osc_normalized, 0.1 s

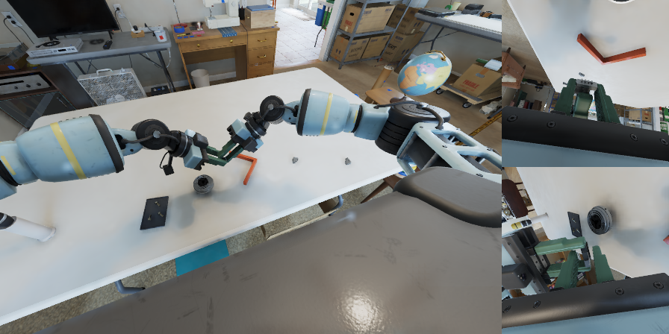R 530 -67 163, -3 78 -62, 0 -62 -78, 24. L 529 -52 161, 1 -71 -71, 100 2 0, 30. Base. Head -20 53. Camera 168 -25 577, 56 -21 -80, -34 -94 0

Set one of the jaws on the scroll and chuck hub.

[0.000, 0.000, 0.000, 0.000, 0.000, 0.000, 1.00, 0.000, 0.000, 0.000, 0.000, 0.000, 0.000, 1.00, 0.000, 0.000, 0.000, 0.000, 0.000]
